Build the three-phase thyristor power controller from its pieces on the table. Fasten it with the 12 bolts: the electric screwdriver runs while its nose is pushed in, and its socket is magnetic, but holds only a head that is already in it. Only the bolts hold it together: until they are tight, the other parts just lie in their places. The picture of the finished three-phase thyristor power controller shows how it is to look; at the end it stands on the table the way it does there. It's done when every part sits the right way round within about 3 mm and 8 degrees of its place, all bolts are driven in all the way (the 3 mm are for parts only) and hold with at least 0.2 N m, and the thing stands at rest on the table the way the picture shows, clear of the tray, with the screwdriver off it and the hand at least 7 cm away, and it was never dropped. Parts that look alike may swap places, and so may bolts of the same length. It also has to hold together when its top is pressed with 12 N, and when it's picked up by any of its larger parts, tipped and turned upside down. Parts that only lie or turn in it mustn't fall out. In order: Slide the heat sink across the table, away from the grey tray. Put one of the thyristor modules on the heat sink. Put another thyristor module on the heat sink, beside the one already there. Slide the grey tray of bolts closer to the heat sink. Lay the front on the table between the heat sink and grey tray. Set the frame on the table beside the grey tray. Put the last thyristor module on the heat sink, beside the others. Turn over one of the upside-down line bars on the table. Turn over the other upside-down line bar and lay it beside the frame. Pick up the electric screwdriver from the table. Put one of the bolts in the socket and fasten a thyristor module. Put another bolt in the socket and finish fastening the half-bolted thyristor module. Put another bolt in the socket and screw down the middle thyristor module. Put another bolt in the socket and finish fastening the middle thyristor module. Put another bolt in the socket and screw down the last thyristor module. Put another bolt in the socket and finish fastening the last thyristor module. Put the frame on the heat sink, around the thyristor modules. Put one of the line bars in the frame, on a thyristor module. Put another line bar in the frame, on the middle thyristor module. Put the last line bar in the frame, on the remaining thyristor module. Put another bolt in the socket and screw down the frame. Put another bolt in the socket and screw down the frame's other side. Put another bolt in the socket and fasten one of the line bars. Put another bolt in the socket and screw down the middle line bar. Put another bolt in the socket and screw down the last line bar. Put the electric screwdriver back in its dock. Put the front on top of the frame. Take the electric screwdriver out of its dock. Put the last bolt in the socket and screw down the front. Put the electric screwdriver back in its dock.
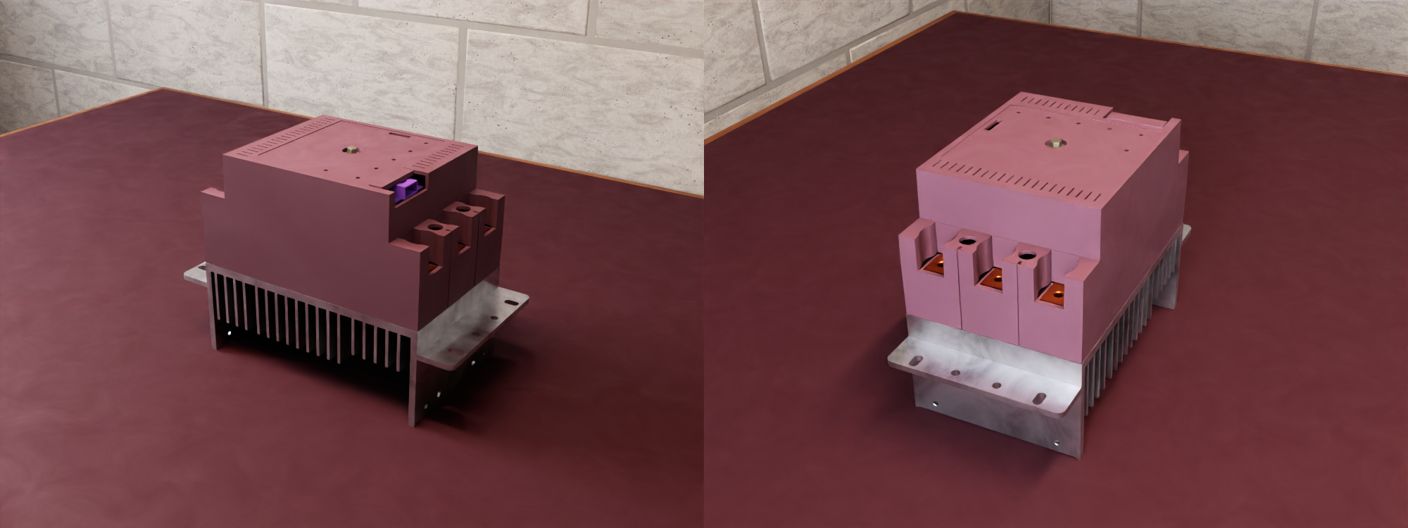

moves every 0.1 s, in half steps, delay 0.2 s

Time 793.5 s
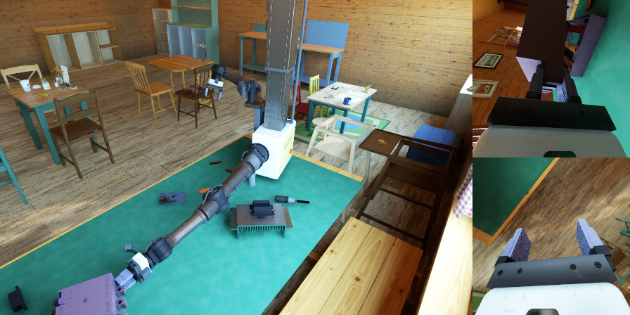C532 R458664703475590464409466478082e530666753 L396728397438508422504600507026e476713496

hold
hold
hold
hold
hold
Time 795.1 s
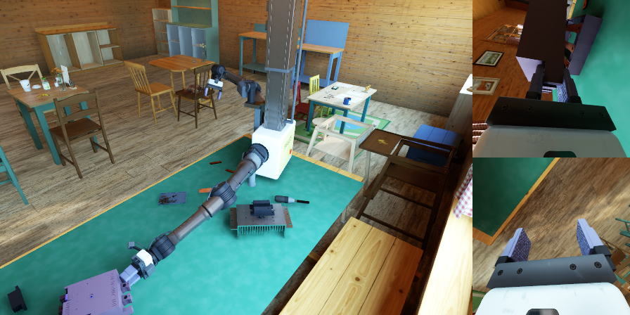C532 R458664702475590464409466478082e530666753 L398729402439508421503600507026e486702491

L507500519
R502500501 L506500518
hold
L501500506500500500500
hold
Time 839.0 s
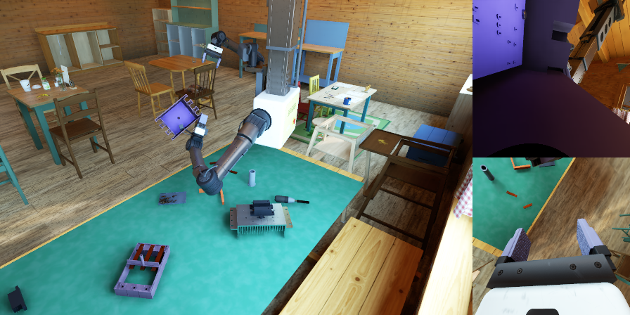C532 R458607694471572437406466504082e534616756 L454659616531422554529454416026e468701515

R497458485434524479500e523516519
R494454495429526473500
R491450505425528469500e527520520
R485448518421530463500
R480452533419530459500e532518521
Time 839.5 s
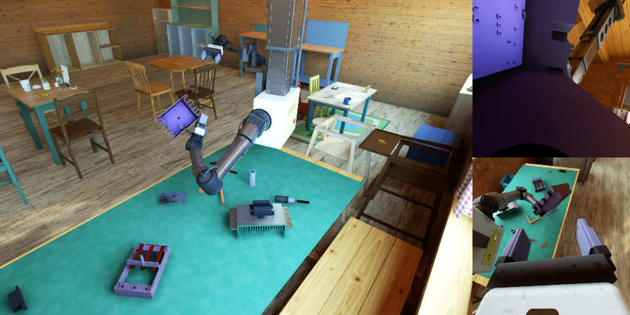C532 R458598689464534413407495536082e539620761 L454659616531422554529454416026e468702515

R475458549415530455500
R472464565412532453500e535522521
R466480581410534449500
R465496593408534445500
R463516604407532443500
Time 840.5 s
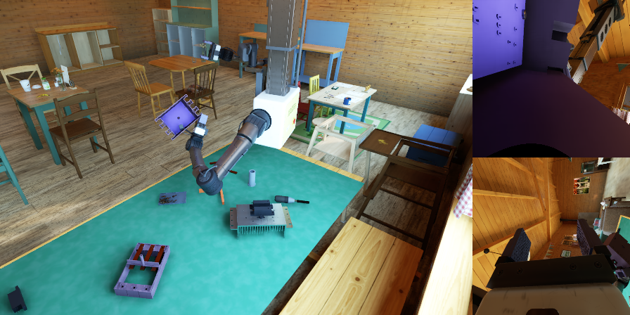C532 R443592727411472464478596481082e557630771 L454659616531422554529454416026e468701515

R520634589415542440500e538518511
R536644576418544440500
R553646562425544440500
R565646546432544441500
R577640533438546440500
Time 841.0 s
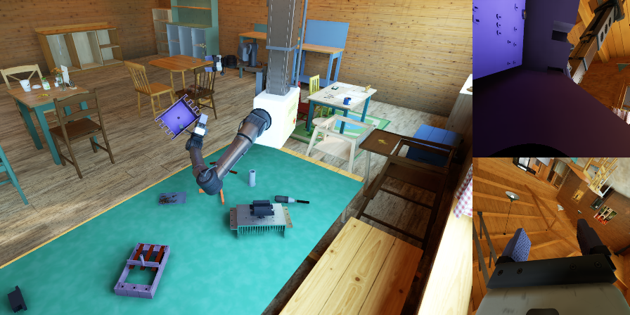C532 R445620751401509505502562422082e567637774 L454659616531422554529454416026e468701515

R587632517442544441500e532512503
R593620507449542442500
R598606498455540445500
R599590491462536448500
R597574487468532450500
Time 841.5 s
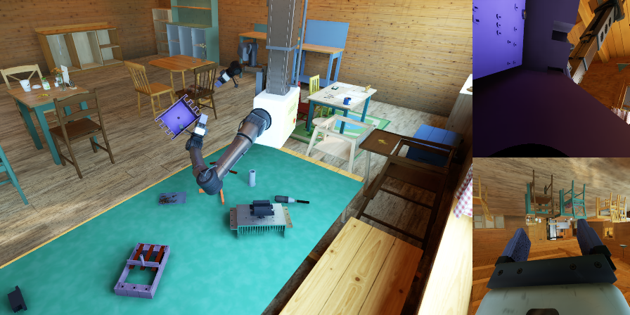C532 R467660760431570519480507402082e576642775 L454659616531422554529454416026e468701515

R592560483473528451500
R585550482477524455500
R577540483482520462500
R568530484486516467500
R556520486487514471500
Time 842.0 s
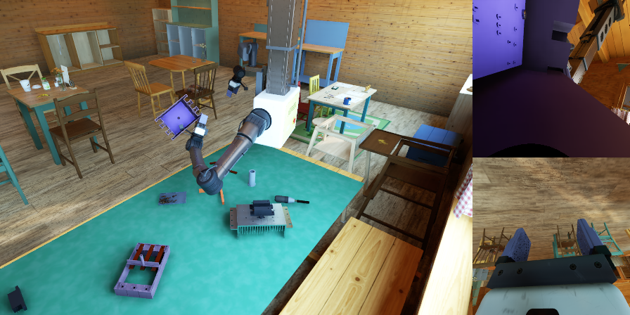C532 R490678757469594510454495411082e583646776 L454659616531422554529454416026e468701515

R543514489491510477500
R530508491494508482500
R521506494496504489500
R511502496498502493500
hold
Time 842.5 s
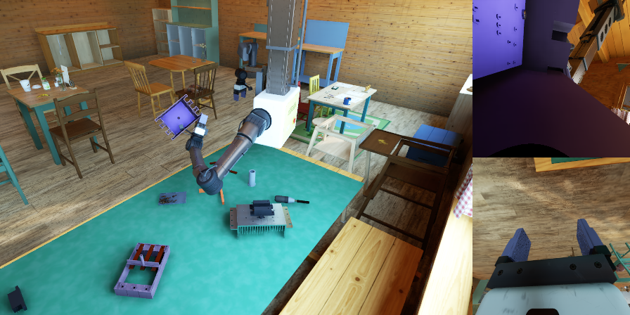C532 R507685753497600501441499419082e586648775 L454659616531422554529454416026e468701515

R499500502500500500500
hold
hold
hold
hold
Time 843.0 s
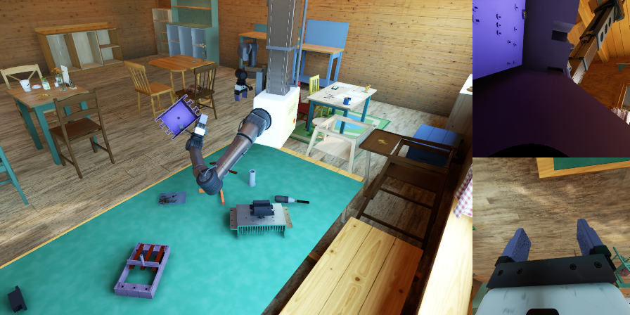C532 R508685753500600500441500420082e586648775 L454659616531422554529454416026e468701515

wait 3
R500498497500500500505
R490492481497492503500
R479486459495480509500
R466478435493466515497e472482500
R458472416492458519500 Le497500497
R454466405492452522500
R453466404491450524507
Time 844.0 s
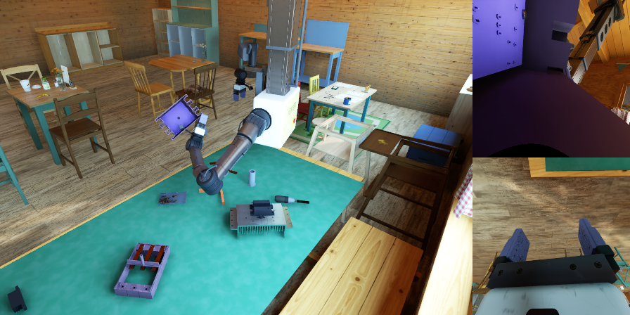C532 R504683745494600497452494412087e583646775 L454659616531422554529454416026e468701515

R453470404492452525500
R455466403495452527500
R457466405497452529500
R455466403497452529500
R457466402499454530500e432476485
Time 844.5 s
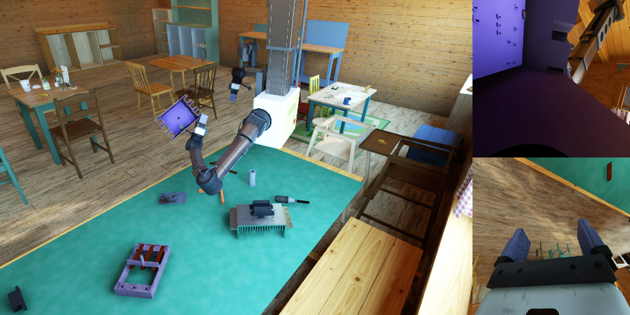C532 R492674720477596485496484401084e568640775 L454659616531422554529454416026e468701515

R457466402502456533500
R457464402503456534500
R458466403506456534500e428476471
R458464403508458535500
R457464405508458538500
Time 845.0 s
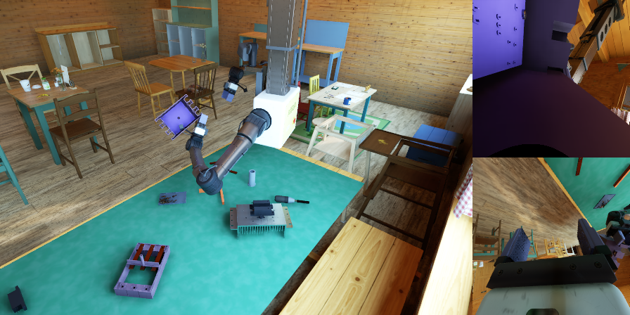C532 R481665694461588473540490409084e550634770 L454659616531422554529454416026e468701515

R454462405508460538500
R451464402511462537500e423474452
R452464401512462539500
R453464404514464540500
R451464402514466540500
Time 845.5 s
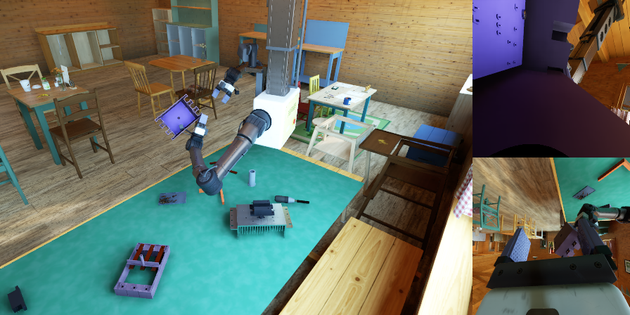C532 R471656672448577463568512428084e530627760 L454659616531422554529454416026e468702515

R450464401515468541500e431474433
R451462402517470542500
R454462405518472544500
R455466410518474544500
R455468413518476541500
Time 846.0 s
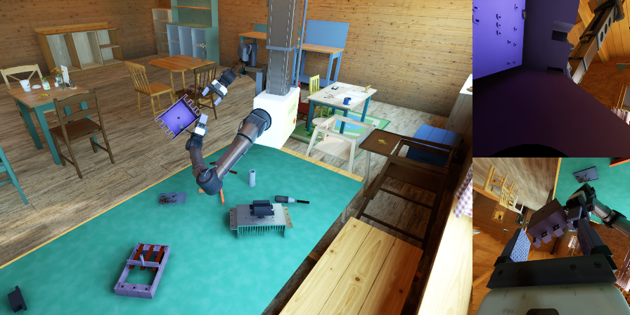C532 R459647646436562454577546455084e512621743 L454659616531422554529454416026e468701515

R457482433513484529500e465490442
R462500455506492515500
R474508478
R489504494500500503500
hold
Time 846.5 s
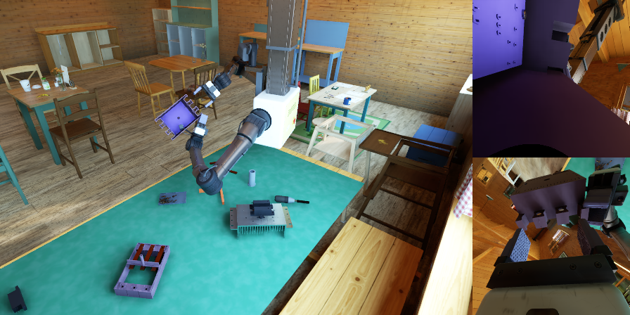C532 R448641624428547449564573478084e501618727 L454659616531422554529454416026e468701515

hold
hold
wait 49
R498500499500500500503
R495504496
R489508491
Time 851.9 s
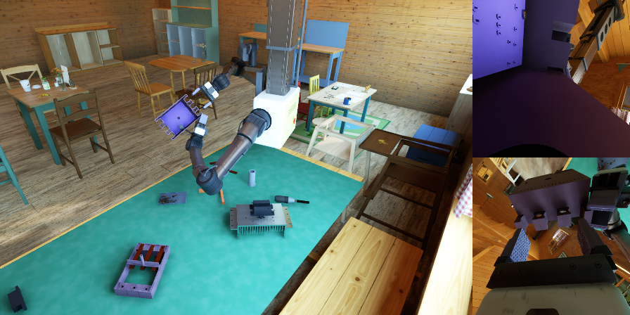C532 R445641623428546449563575479084e500619726 L454659616531422554529454416026e468701515

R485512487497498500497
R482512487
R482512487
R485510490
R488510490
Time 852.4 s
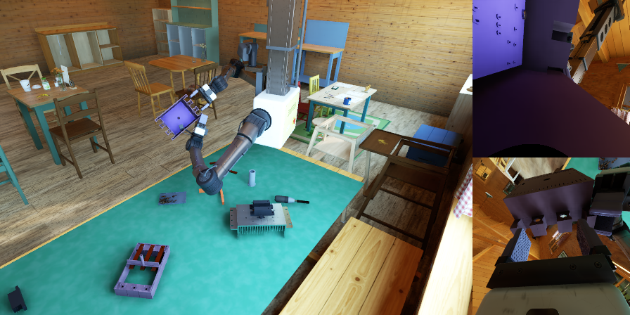C532 R442644620428546447563574478082e498621724 L454659616531422554529454416026e468701515

R486508489
R486508489
R488508490
R488508493
R489506494
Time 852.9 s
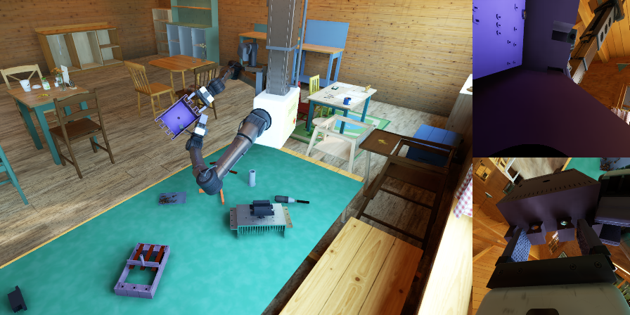C532 R439646617428546447563574478082e495623720 L454659616531422554529454416026e468701515

R492506494
R494504495
R495504496
hold
R498500499500500500460
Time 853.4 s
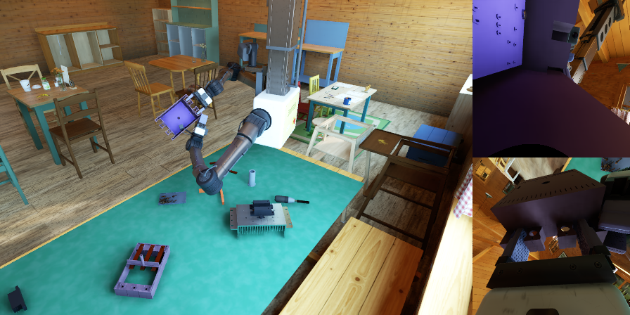C532 R436648616428546447563574478082e493625718 L454659616531422554529454416026e468701515

R498500499500500500460
R498500499500500500460
R499500502500500500460
R500502500500500500460
R500502500499500502490
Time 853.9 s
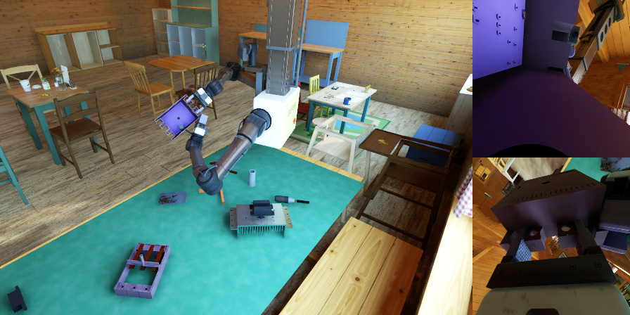C532 R436648616429546447564574479071e493624718 L454659616530422554529454416026e468701515

R498500499499500502490
R498500499500500500490
hold
L502498501
hold
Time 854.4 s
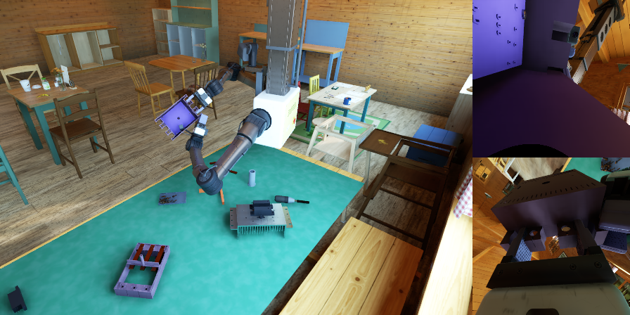C532 R436648616429546447564574479071e493625718 L454659616531422554529454416026e468701514

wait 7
L500498500500500500518
hold
hold
L504510495
L509524489
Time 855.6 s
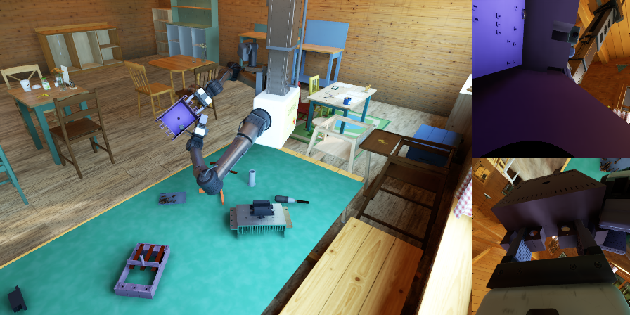C532 R436648616429547447564574479071e493624718 L454659616530421554529453416029e468701514

L511534483
L510536482
L508536484
L510536485
L510536485
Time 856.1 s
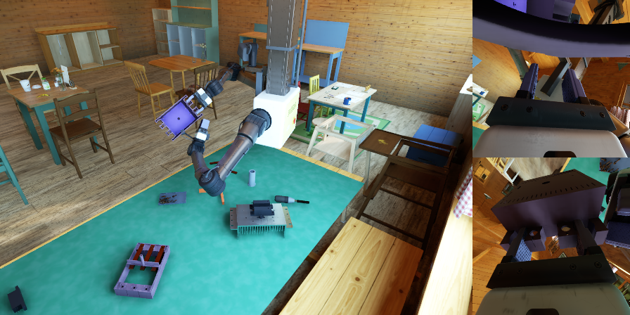C532 R436648615429547447564574479071e493625718 L456666613530422554529453416044e471700512

L511534483
L507522488
hold
hold
L499500502
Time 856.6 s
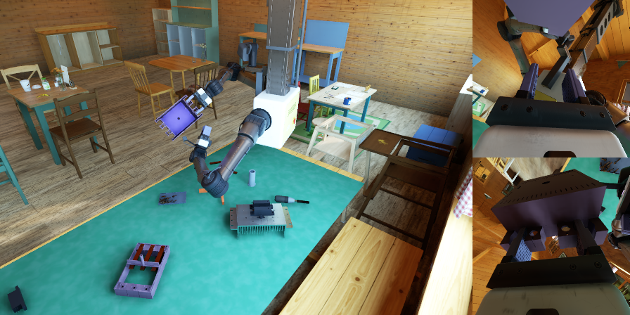C532 R436648615429547447564574479071e493625718 L459674609530422554529454416044e475700509

hold
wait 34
L500500500500500500477
L491498495497494495500
L476494488490482487500
L458490476484468479500
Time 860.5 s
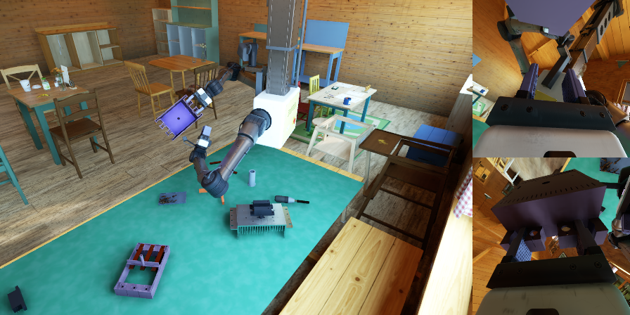C532 R436648616429547447564574479071e493625718 L458674609530422554529454416044e475700509

L444488461480456471500e517400442
L434490448481450463500
L429496438484448460500
L429500428488450459500
L431504417492452460500e469316513
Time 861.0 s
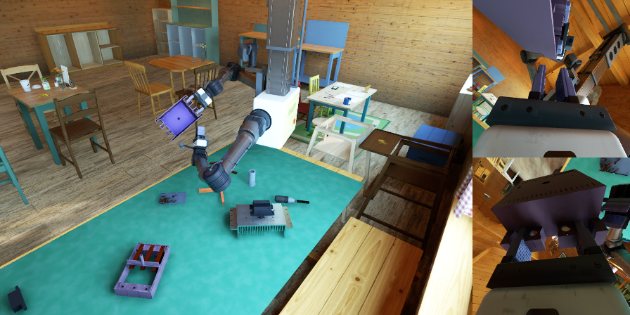C532 R436648615429547447564574479071e493625718 L447672601495427568540436434021e478680498

Re502496501 L437506406495454462500
L446504398501454464500
L456506396504456467500
L462510393507458467500e506420521
L467510389510460469500
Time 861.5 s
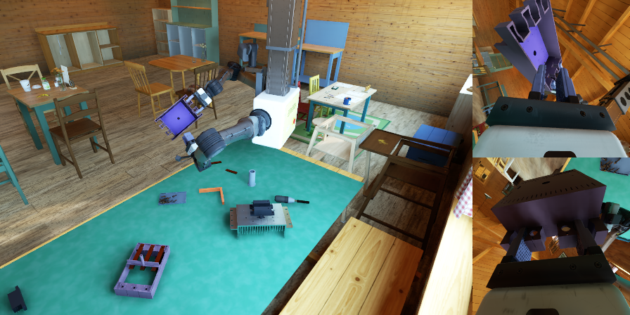C532 R436648616429546447564574479071e494624718 L431673579444443561536418456021e473638500

L472512386513462472500
L481514385515462473500
L489512385516464474500e518454513
L495512387518464476500
L498514389518464478500
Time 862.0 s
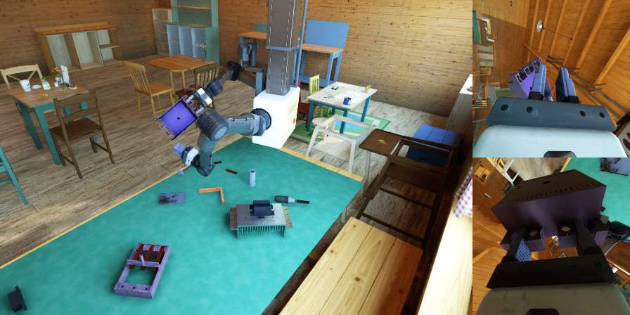C532 R436648616429547447564574479071e493624718 L423676551414460532527412461021e477621504

L504516389519464480500
L507518389521464481500
L512520388522466482500
L518522388524466484500e517484501
L524520387524466486500
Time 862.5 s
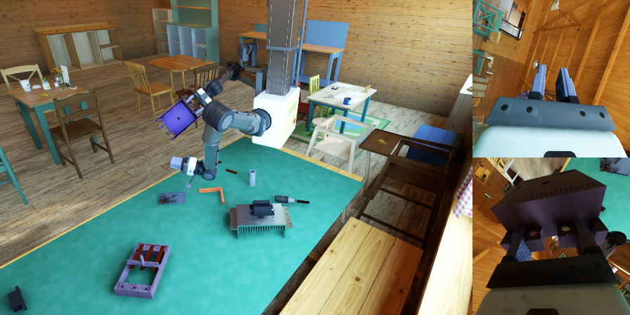C532 R436648616429547447564574479071e494624718 L423680525403475501522413456021e482612506

L529518389526466488500
L534516390527464489500
L538516394529464490500
L543518398529464493500
L547520399528464495500
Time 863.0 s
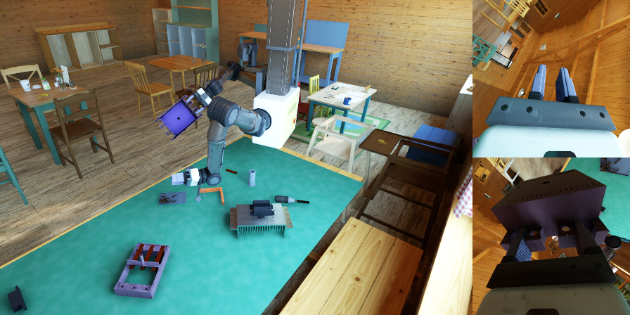C532 R436648616429547447564574479071e494624718 L429685493406493466527421444021e487608506

L550520399529464496500
L553522401530464499500
R511500509503498500500 L555522403532464503500
R528504523508496494500 L558522408532462503500
R548510542513494485500 L563520409532460506500
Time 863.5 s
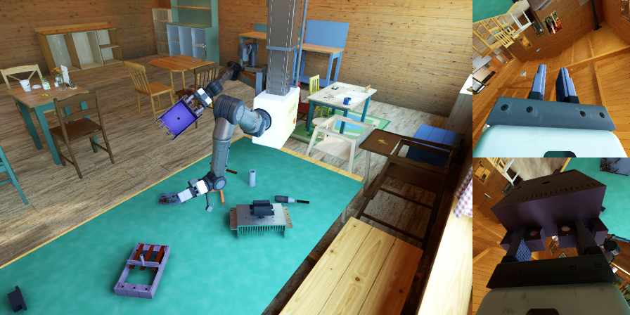C532 R436648616429547447564574479071e494624718 L442690467422509438542435437021e493606505

R564514558518492478500 L566520411532460508500
R573514566520492475500 L569520414532460511500
R576516568520490475500 L570520418533460514500
R576518568520490475500e549480554 L572520417532458518500
R576518568520490475500 L575518416530454520500
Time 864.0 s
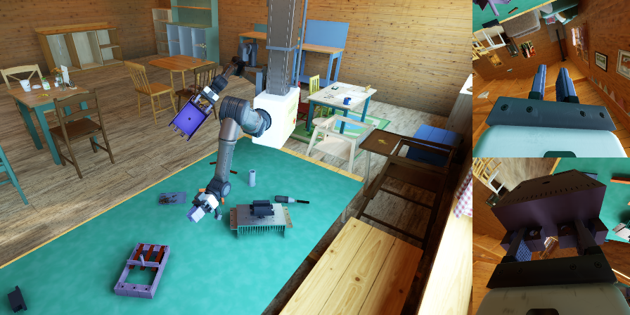C532 R449651627441564451576564492071e502617728 L458695444445526420567456440021e499606502

R576518565520490475500 L575518419529454524500
R574518567519488474500 L576520420527452527500
R576518568519488474500 L567520431522456526500
R576516571520488473500e544502544 L553518448518464522500
R578514572520488473500 L532512467512478517500
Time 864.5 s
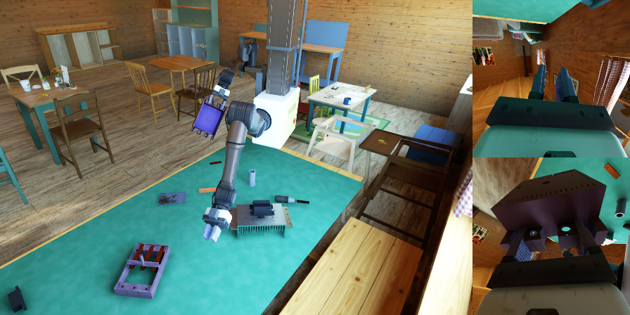C532 R469656645463584460589544510071e513615741 L477700422473540413593486465021e505609498

R576514571519488474500
R578514572517488473500e548508540
R576512571519488471500
R567510563518490476500 L500500500
R553510549514492480500
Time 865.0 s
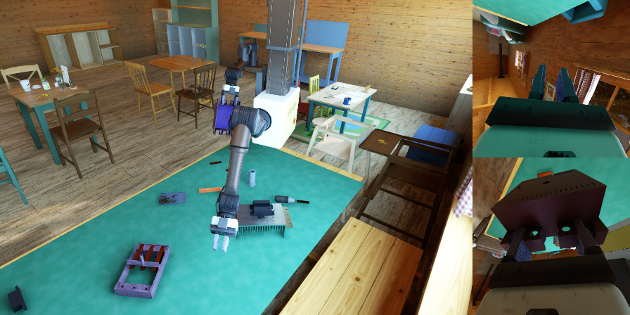C532 R490661663490596473595517525071e525617752 L484702414482545413598500480021e508612496

R534508531507496488500
R514502514
R502498504501498498500
hold
hold
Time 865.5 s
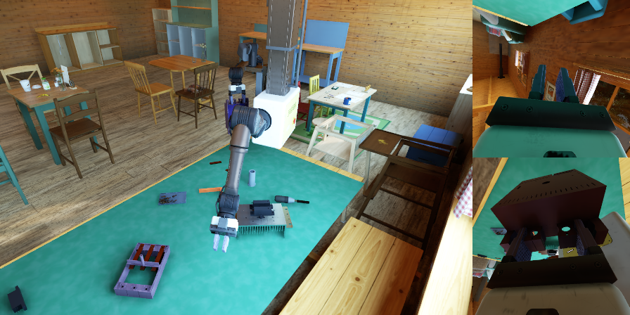C532 R502663674505598483595500531071e532619757 L485702414482545413598500480021e508612496

hold
hold
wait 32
B502500492
B507498476
B513497458
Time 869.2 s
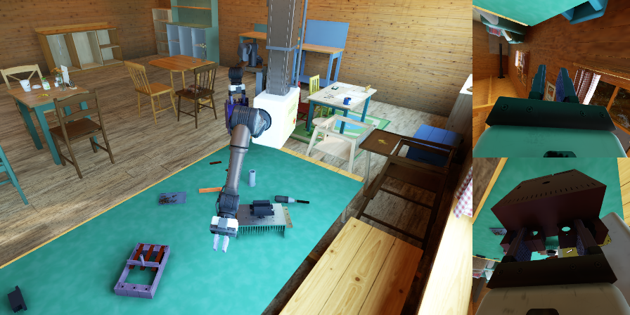C532 R502663674506598483595500532071e531619757 L484702414482545413598500480021e508612496

B517496445
L496502505500498500500 B519496439
B518497442
B515498451
B510499468
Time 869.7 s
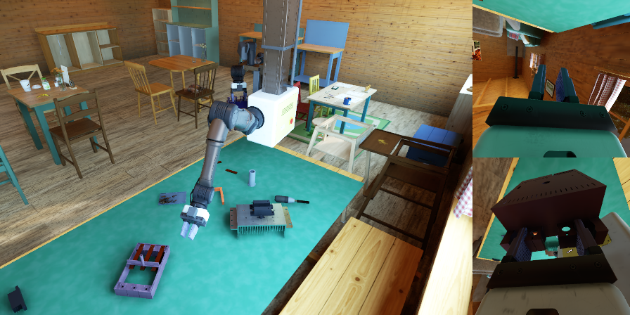C532 R504663687503598482598500518071e546619764 L448702432470545416594500466021e483612510

B504500486
hold
hold
hold
hold
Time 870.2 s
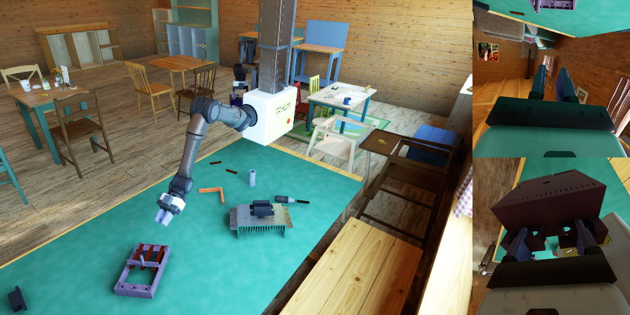C532 R507663694501598482600500507071e557619767 L425702447462545419590500457021e467612521

hold
hold
hold
hold
hold
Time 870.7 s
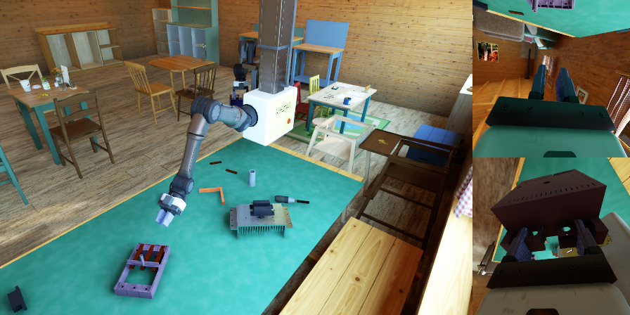C532 R507663694502598482600500508071e557619767 L426702447462545419590500457021e468612520

R500500500
R500502500 L500502500
R500510500 L500510500
R500518500e500520500 L500520500e500520500
R500522500 L500524500
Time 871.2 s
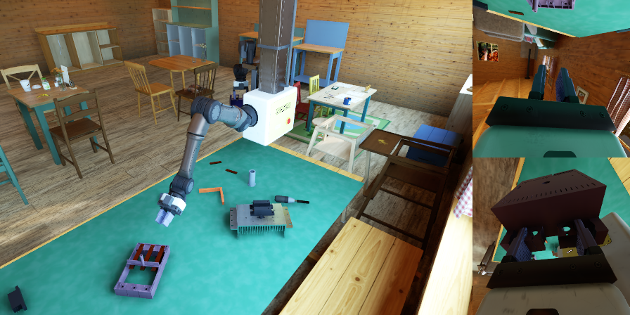C532 R507663694502598482600500508071e557619767 L426702447462545419590500457021e468612520

R500514500 L500516500
L500502500
hold
hold
hold
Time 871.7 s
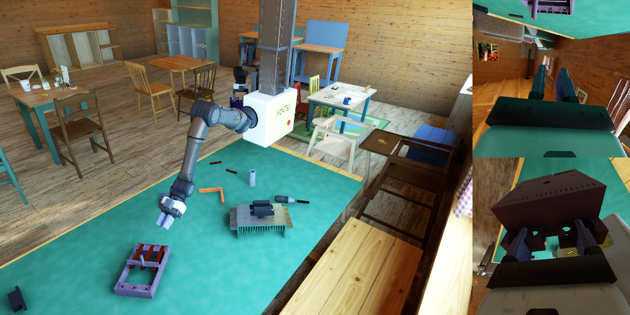C532 R507667694502598482600500508071e556623767 L426706446462545419590500457021e467616520

hold
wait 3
L489506491
L477516478499502502500
L460530467496502502500
L447542461496502502500
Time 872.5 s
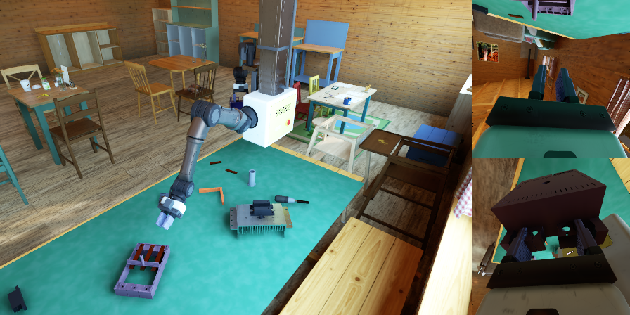C532 R507667694502598482600500508071e556623767 L425707446462545419590500457021e467617520

L440554463
L439560467501500498500
L445558475
L457546486504498498500
L475528495
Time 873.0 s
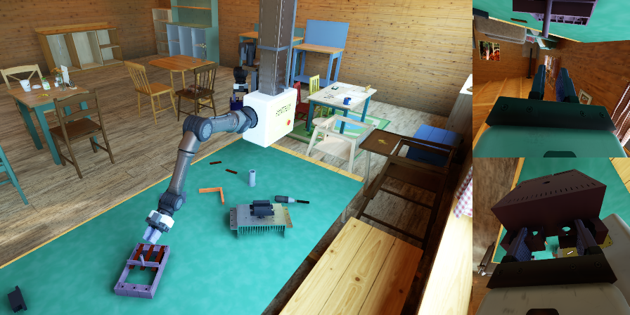C532 R507667694502598482600500508071e556623767 L412718437460544419590500456021e457634517

hold
hold
L500500500
hold
hold
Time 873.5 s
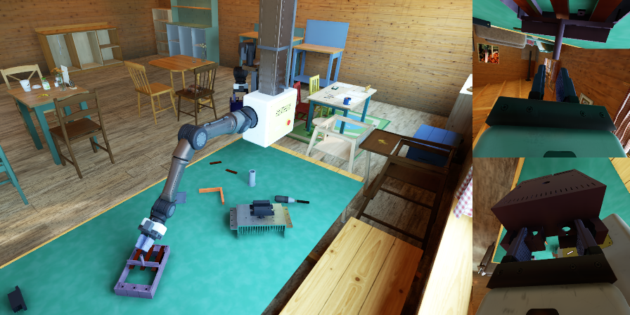C532 R507667694502598482600500508071e556623767 L406725435462546420590500457021e452642518

hold
hold
hold
L500500500
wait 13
L499508494
L499518489500502500500
L497528485
L497532482
